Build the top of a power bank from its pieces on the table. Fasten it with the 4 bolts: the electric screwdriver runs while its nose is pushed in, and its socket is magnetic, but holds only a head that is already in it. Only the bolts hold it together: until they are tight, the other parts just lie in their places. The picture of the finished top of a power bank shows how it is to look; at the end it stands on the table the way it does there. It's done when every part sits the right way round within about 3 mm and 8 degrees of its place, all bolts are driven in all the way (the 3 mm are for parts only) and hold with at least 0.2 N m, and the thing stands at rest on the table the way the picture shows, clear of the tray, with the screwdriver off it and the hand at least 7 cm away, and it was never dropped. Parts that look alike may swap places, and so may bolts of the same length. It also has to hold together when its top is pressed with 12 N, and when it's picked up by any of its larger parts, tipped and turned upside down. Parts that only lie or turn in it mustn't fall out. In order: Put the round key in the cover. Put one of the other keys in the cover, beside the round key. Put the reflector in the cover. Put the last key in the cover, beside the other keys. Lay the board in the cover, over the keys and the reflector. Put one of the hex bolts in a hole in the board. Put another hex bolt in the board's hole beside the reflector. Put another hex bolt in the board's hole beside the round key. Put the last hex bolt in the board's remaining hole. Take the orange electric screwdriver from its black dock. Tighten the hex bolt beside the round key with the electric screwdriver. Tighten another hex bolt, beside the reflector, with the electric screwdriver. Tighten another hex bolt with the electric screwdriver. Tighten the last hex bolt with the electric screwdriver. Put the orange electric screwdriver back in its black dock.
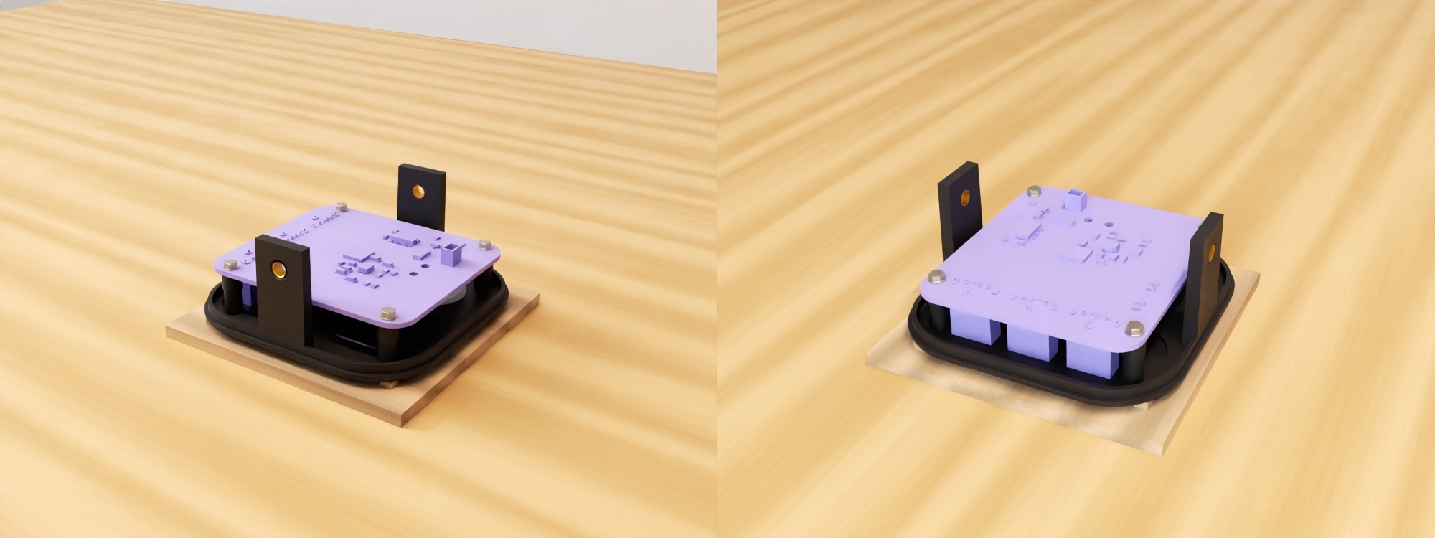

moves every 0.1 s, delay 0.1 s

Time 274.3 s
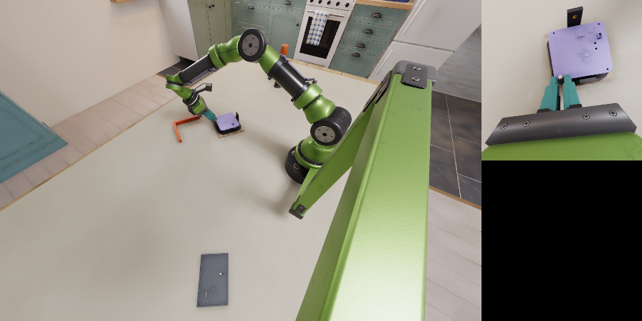C554 R473627408548585519539498408013e515545385

hold
hold
hold
hold
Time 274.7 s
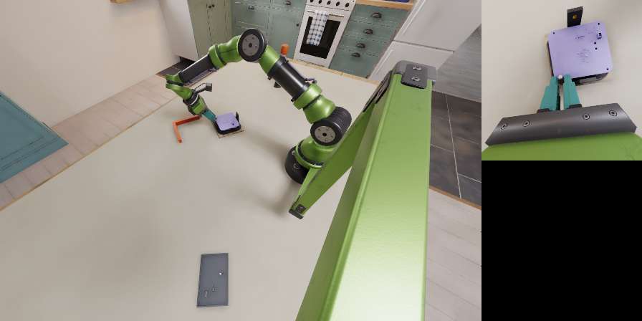C554 R473627408548585519539498408013e515545385

hold
hold
hold
hold
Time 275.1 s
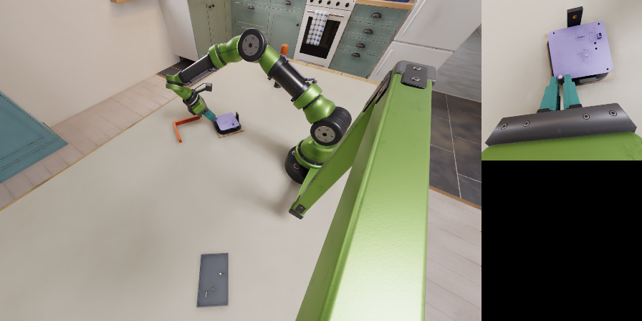C554 R473627408548585519539498408013e515545385

hold
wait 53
R500495500
R500488500
R501476493
